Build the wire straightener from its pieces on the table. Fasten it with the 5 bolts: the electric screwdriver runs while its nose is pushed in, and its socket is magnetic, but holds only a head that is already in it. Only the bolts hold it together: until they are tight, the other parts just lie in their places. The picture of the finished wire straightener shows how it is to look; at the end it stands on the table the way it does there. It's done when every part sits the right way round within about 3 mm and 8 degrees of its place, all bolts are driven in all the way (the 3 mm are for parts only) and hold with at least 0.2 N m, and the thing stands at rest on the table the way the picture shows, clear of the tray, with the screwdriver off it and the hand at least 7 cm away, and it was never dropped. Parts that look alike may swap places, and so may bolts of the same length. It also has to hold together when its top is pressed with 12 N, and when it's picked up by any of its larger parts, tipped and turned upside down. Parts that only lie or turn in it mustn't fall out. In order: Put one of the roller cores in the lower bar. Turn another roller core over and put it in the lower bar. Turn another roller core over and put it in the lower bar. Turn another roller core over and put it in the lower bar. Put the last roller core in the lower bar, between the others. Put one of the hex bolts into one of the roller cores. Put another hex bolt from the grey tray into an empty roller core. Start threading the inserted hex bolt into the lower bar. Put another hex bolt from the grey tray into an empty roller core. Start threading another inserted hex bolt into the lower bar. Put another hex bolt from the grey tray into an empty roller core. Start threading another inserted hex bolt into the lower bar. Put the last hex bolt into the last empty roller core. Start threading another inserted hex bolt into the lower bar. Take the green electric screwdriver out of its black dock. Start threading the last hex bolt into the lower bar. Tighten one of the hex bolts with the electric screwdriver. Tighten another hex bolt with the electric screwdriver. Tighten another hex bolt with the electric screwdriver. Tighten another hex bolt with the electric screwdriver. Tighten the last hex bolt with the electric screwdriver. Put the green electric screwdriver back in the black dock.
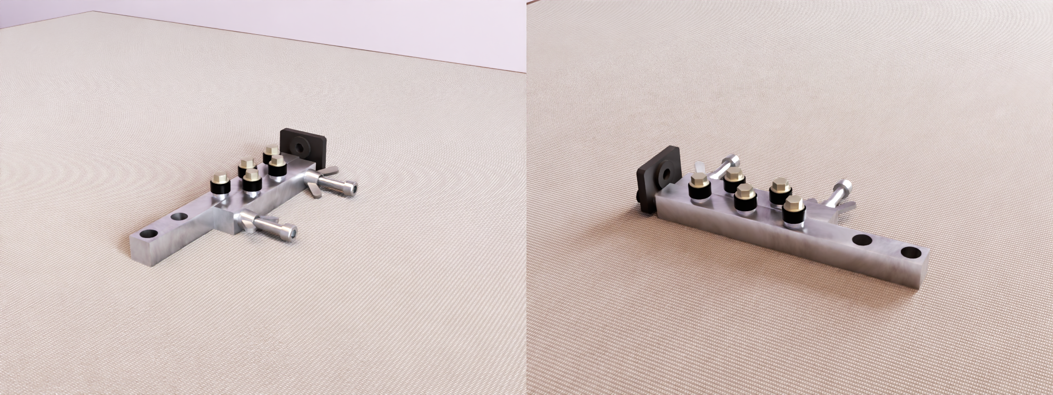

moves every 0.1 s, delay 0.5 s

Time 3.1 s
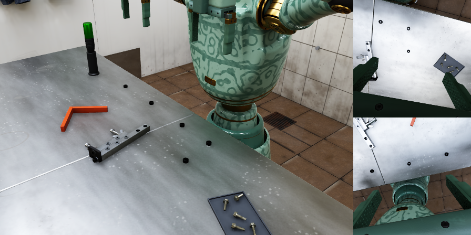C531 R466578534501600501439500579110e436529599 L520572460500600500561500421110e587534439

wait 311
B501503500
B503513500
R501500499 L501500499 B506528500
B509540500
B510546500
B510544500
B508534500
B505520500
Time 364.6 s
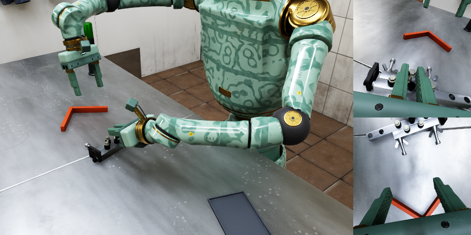C531 R432620496518597484433501426070e438567575 L453636465426535557560500580014e566609428

L500502500
hold
L501502500
L501503500
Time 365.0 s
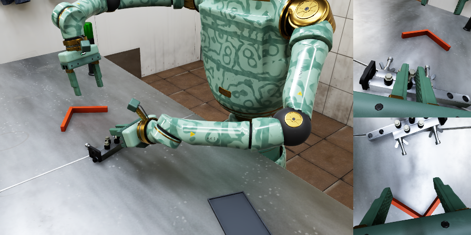C531 R433620496518597484433501426070e438567575 L454637466426535557561500579014e567610429

L501503500
L500504500
L500505501
L501505501
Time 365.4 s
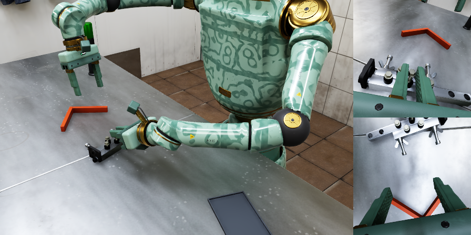C531 R432620496518597484433501426070e438567575 L454638466426535557561500579014e567611429

L501504500
L501502500
L501501500
L500501501
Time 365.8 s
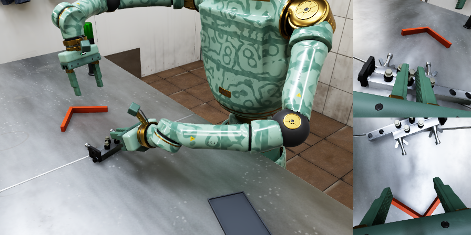C531 R433620496518597484433501426070e438567575 L454640466426535557561500579014e566612430

hold
hold
hold
hold
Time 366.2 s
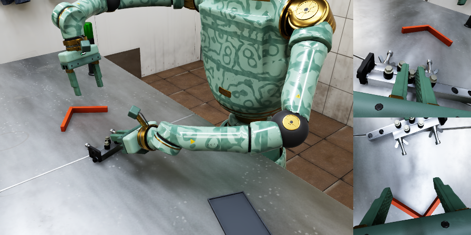C531 R432620496518597484433501426070e438567575 L454642466426535557561500579014e567613431

hold
hold
hold
L501500500
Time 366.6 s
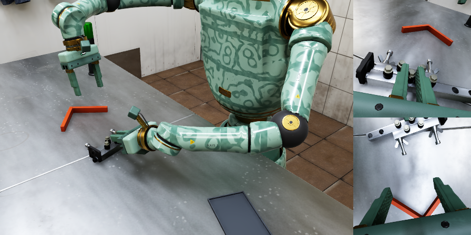C531 R432620496518597484433501426070e438567575 L454642466426535557561500579014e567613431

hold
hold
hold
hold
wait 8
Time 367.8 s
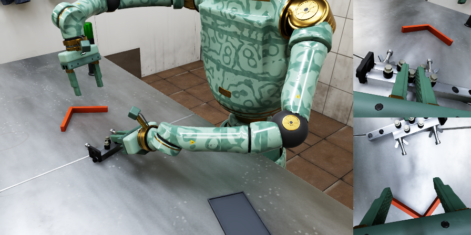C531 R432620496518597484433501426070e438567575 L454642466426535557561500579014e567613431

hold
hold
hold
hold
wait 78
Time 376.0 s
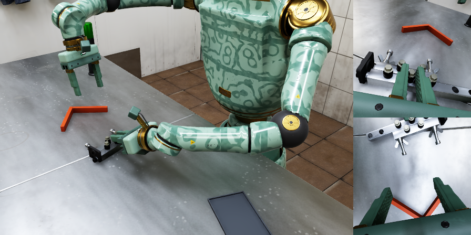C531 R432620496518597484433501426070e438567575 L454642466426535557561500579014e567613431

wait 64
L501500499
L501500500
hold
L501499501
L500499501
hold
L500499500
L500499499
hold
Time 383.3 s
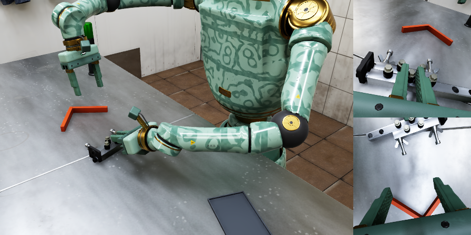C531 R432620496518597484433501426070e438567575 L454642466426535557561500579014e567613431

hold
L501500501500500500515
L501500501500500500506
hold
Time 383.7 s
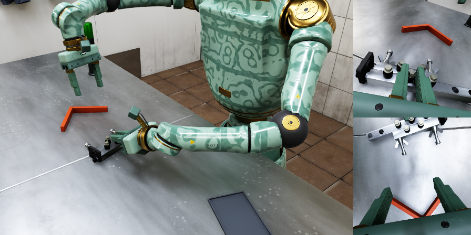C531 R432620496518597484433501426070e438567575 L454642466426535557561500579014e567613431

hold
R501499501 L501499500
R499497506501500501500 L502496500
R497495513 L503493499
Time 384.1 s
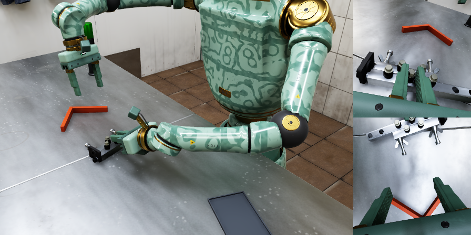C531 R432620496518597484433501426070e438567575 L454642466426535557561500579020e567613431

R495491524501499502500 L504489498
R493488535502499502500 L505486497
R491485543503499503500 L506484496498502498500
R490483547503499503500 L506485495496505495500
R490483550503498503500 L505488497492509491500
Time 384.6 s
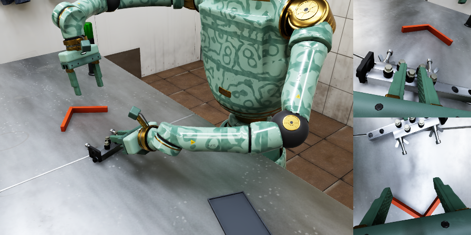C531 R432619497518597485433501426070e438566577 L455642466426535557561500579020e567612430

R490483552504498503500 L503493499487513487500
R489482552504498503500 L500497501482518484500
R489482553504499503500 L498500502478521482500
R489481553504499503500 L498501502475522482500
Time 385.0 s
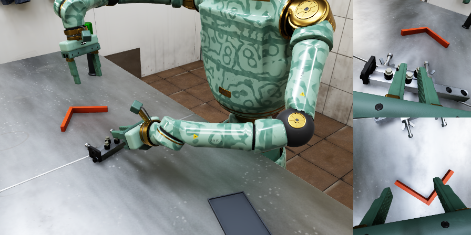C531 R429614513514598488434500425070e438562592 L457636464428538558563500578020e568607426

R490480553503499503500 L498500502473522483505
R490480553503498503500 L498500502472522486500
R489481553504498503500 L498501502471522489509
R489484552504499503500 L499502502471521491500
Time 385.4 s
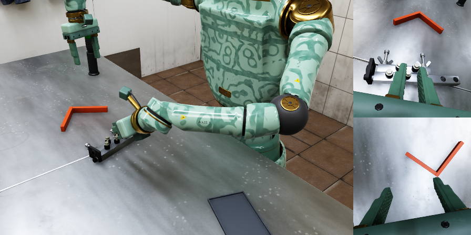C531 R424607534509599492436500423070e443558609 L457634464451563561578501562020e554593424

R489486552503499503500 L499503502472520494500
R489488551503499503500 L498505503477517497500
R490491549 L499506503484512498500
R491496547 L500506502490507499500
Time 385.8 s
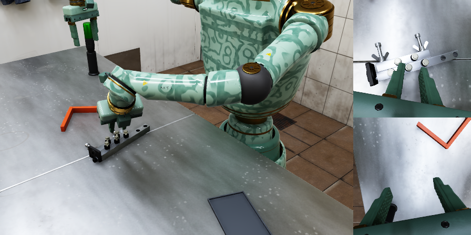C531 R418598560504600497438500422070e450556624 L456634465489593536595500530034e534578435

R492499546 L500505501495503500500
R492501541 L500503501
R493502535
R495501525
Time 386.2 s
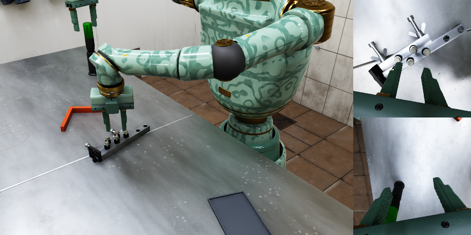C531 R414593579500600499439500421070e458558635 L456636465500600506600500507034e525573444

R497500516
R499500508
hold
hold
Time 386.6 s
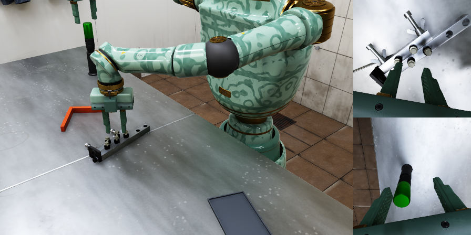C531 R410593597500600499438500421070e463562641 L455638466500600500600500503034e524573446

hold
hold
hold
hold
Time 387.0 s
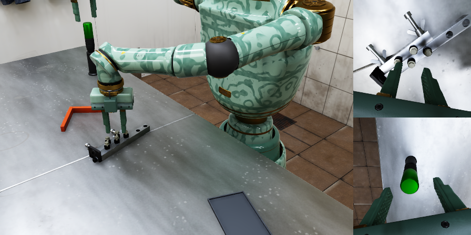C531 R409594603500600500438500421070e465563642 L455638466500600500600500503034e524573446

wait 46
R501500501 L500501500500500500496
R500502502500499500500 L500502500500499500500
R500507503 L500504500500497500484
R500514503 L500507501500495500500
R501521503500500500491 L500508501500496500500
R501527503 L500507501
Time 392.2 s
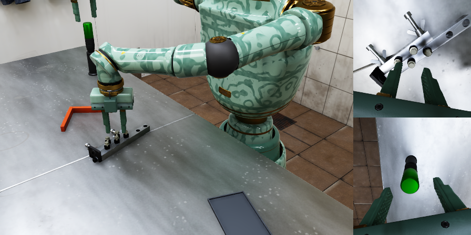C531 R409594603500600500438500421070e465563642 L455638466500600500600500503030e524574446

R501530503500500501483 L500505500499499500500
R501529501
R501527500e503507502
R501522500500500500500 Le500498499
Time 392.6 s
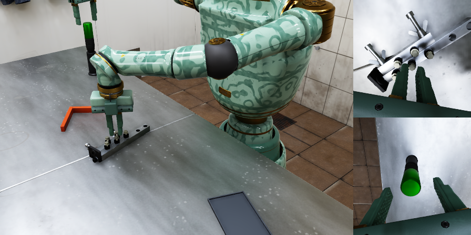C531 R409600604501600500439500421065e466564643 L455641466501600500600499509014e524575447

R500515501 L500500499
R501508501
R501504500
hold
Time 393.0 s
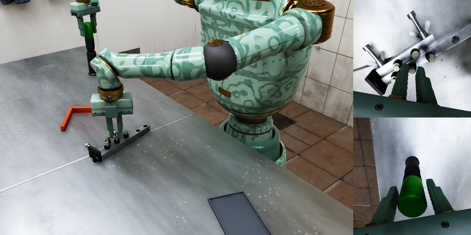C531 R409612604500600500439500421048e468566645 L455642466501600499600499509014e524576447

hold
R501499501500500500460
R501499501500500500460
R501499500500500500490
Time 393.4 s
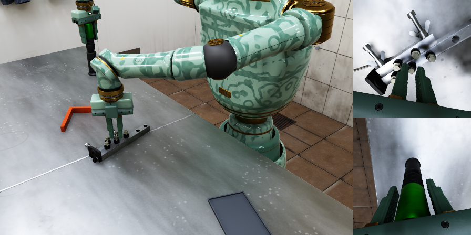C531 R409617605500600500439500421048e468567645 L455643466501600499600499509014e524575447

R501499500500500500490
R501499500500500500490
hold
hold
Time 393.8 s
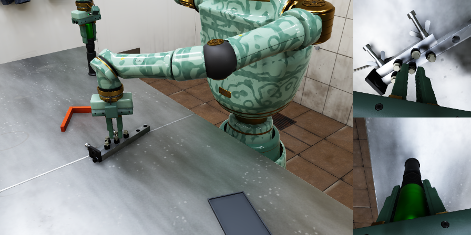C531 R409617604500600500439500421036e468567645 L455643466501600499600499509014e524575447

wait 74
L501499500500500500495
hold
L501500500501499501500
L500500501501498501500
L500501500500495500500
L501501500500484500500
L501502500500471500497
R501498500 L501502500500476500500
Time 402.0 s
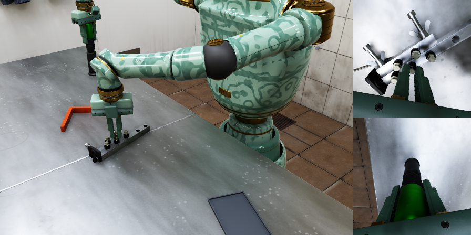C531 R409617604500600500439500421036e469567645 L455643466501600499600499510010e524575447

L501502500500492500500
L501503500500516500500
L501503500500537500500
L501503500500549500500
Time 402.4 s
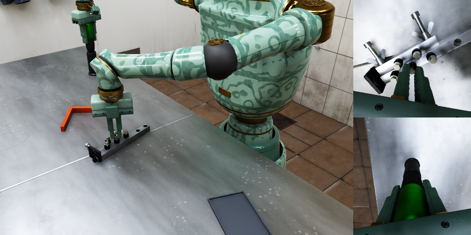C531 R409617604500600500439500421036e469567645 L455643466500600500596500527010e524575447

L501503500500553500500
L501503500500554500500
L500502500500554500500
L500502500500554500500
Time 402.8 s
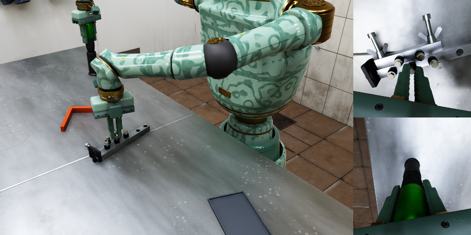C531 R409617604500600500439500421036e469567645 L455643466500600500599500516009e524576447

L500502499500554500500
L500502499500554500500
L500502499500554500500e500504502
L500502500500554500500
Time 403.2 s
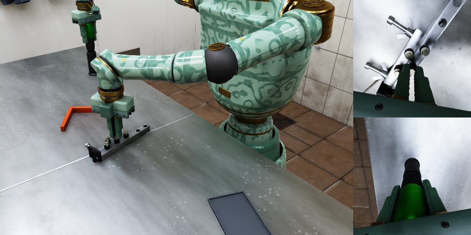C531 R409617604500600500439500421036e469567645 L455643466500600500586500450009e524579447

L500503500500554501500
L500503500500554501500
L500503501500554501500
L500503501500554500500
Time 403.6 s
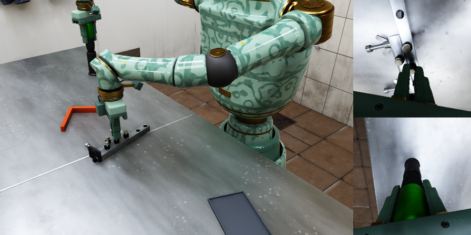C531 R409617604500600500439500421036e469567645 L455643466501600501525500403009e525581448

L500503501500554500500
L501503501500554501500
L501503501500554501500
L501502501500554500505
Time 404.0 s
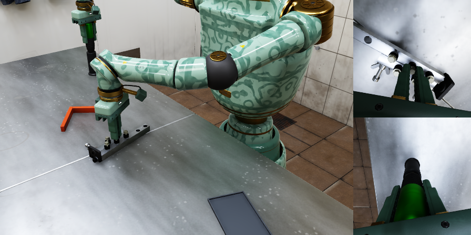C531 R409617604500600500439500421036e469567645 L455643465501600500448501414009e525584448

L501502501500555500500
L500502500500555500500
L500502500500555500500e500502501
R500496500 L501502500500554500500
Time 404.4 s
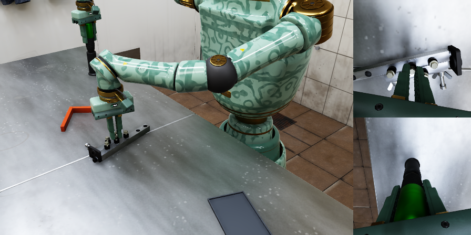C531 R409617604500600500439500421036e469567645 L455643465500600500403500476010e525586449

R500491500 L501501501500554501500
R501483500 L501501501500554501500
R502474501 L501501501500554500500
R501466501 L500500501500554500500
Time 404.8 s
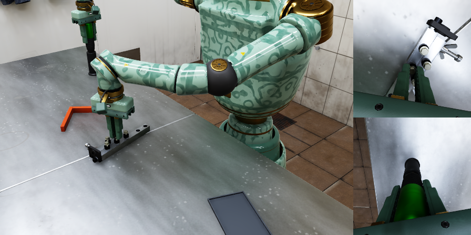C531 R409617604500600500439500421036e469567645 L455643465501600500416501553010e525588450

R499461500 L500500500500553500500
R500460498 L500499500501547500500
R500461496 L501499500500539500500
R502467489 L501499500500524500500
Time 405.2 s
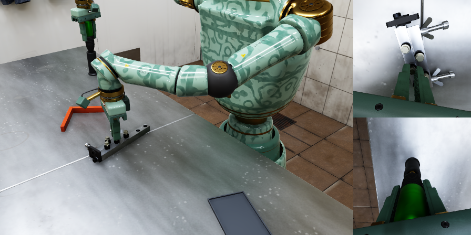C531 R409612605500600500439500421036e468566645 L455643466500600499478501598009e526590450

R506474481 L501499500500510500514
R510484469 L500499500500502500504
R513493458
R514499451
